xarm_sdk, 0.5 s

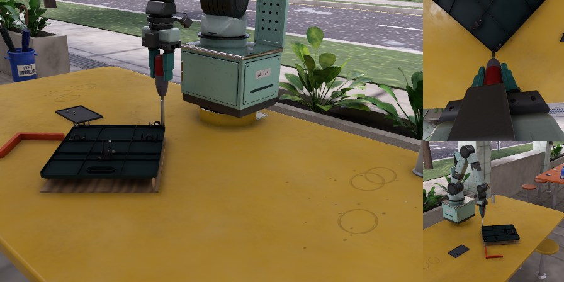R 293 6 198, 1 0 -100, 12 -99 0, 35. Camera 1030 854 479, -69 -61 -39, -67 74 2
arm.set_servo_cartesian([292.6, 6.2, 197.9, 179.8, -0.3, 7.1])
arm.set_gripper_position(320)

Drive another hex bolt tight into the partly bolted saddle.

arm.set_servo_cartesian([294.8, 6.2, 198.0, 179.8, -0.3, 7.1])
arm.set_gripper_position(230)
